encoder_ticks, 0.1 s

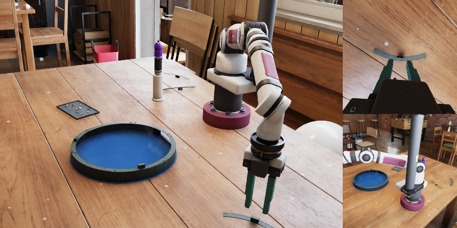R joints -61 69 44 -23 80 7, 269 493 48, 1 0 -100, 54 -84 1, 30. Camera 787 1018 585, -44 -80 -41, -88 47 3
1348,2829,2548,1789,2953,2123,30

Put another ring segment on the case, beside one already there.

1348,2836,2553,1794,2939,2131,30
